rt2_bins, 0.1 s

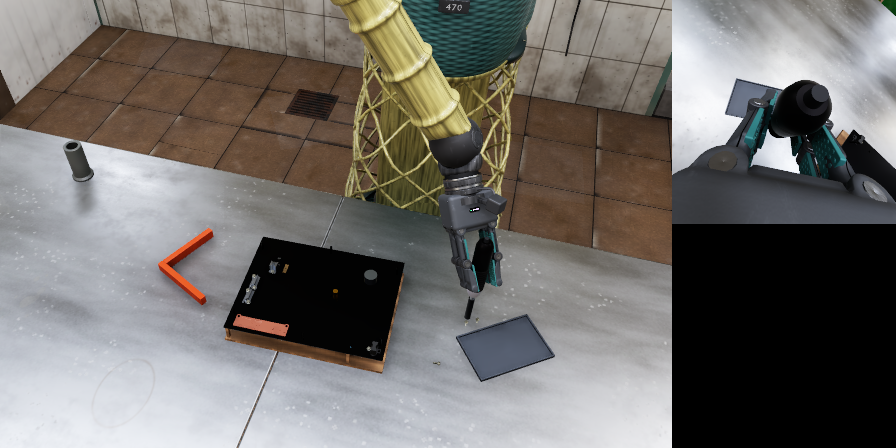R 705 72 913, 59 27 -76, 41 -91 -2, 29. Base. Camera 1410 -81 1762, -68 -9 -73, -13 99 0

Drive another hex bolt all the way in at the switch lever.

0 129 129 129 128 128 138 255 128 128 128
